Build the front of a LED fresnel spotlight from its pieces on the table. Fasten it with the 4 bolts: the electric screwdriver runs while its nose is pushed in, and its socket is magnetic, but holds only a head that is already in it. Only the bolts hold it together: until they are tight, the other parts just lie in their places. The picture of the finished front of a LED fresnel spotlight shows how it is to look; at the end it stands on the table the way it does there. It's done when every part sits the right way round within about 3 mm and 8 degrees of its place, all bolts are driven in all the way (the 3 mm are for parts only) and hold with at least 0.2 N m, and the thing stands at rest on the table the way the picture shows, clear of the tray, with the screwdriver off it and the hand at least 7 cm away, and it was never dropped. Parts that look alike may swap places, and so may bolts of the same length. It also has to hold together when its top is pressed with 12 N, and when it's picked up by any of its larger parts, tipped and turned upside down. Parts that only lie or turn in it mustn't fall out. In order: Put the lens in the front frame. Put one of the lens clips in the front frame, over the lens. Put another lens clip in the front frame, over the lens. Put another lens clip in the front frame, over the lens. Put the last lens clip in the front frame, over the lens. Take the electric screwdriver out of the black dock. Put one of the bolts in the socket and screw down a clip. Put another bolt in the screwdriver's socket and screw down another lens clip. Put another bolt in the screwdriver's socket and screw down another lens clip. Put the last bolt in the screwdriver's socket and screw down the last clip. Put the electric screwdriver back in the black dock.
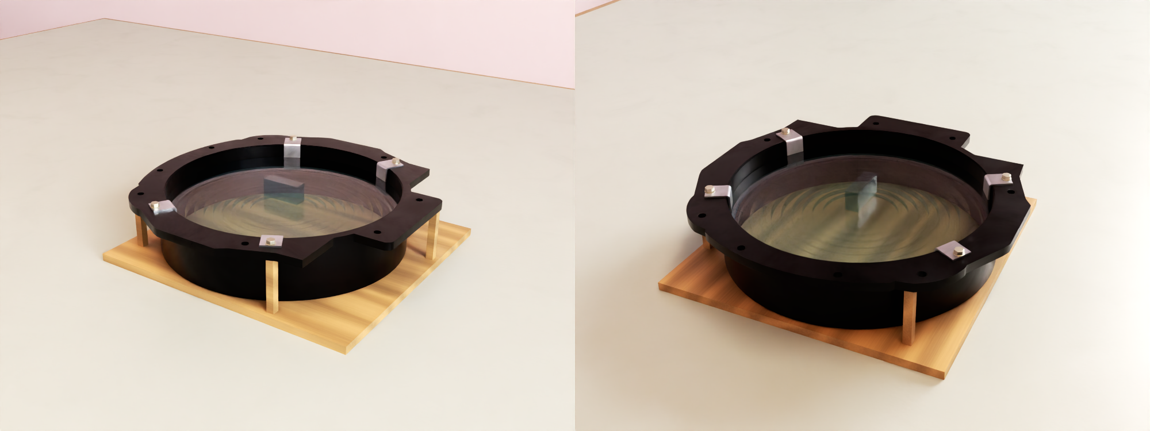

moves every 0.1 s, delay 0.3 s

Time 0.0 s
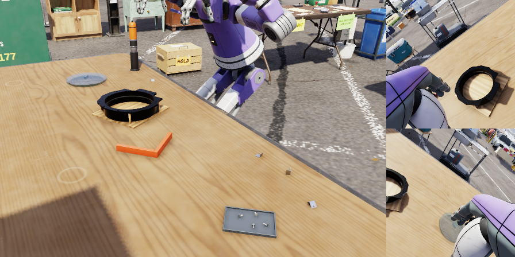C527 R456555637500600499415499447096t515488623i521606624m504606625r487607622e418522693 L505551562500600500585500553096t515512623i521394624m504394625r487393622e578555564

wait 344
B500501500
B500504500
B500508500
B500511500
B500514500
B501516500
B501519500
B500522500
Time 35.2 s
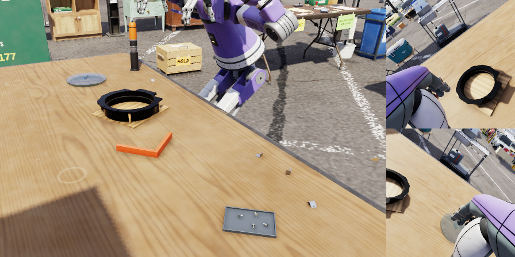C527 R458555634500600499415499447096t515488623i521606624m504606625r487607622e420522689 L506551559500600500585500553096t515512623i521394624m504394625r487393622e580555561

B500525500
B501527500
B501529500
B501532500
B500534500
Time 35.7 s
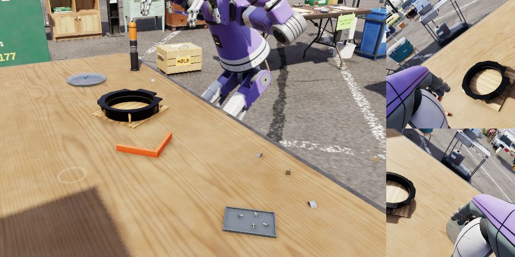C527 R463555625500600499415499447096t515488623i521606624m504606625r487607622e425522682 L511551550500600500585500553096t515512623i521394624m504394625r487393622e585555553

B500535500
B501537500
B501538500
B501539501
B501540501
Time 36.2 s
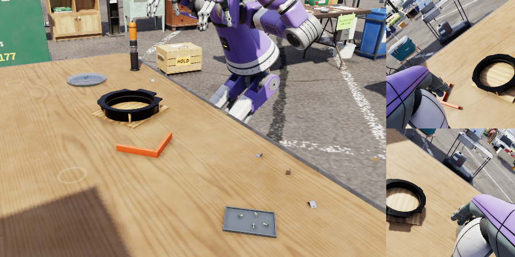C527 R472555611500600499415499447096t515488623i521606624m504606625r487607622e433522667 L520551536500600500585500553096t515512623i521394624m504394625r487393622e593555539

B501541500
B501541500
B501541500
B501542500
B500542500
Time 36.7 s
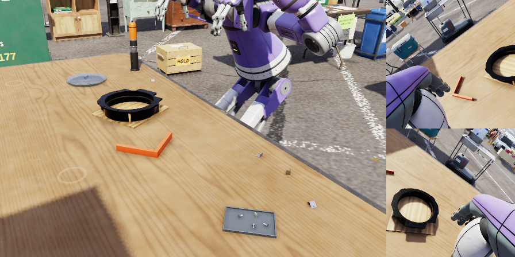C527 R482555593500600499415499447096t515488623i521606624m504606625r487607622e444522649 L531551518500600500585500553096t515512623i521394624m504394625r487393622e604555521

B500541500
B501539500
B501539500
B501538500
B501536500
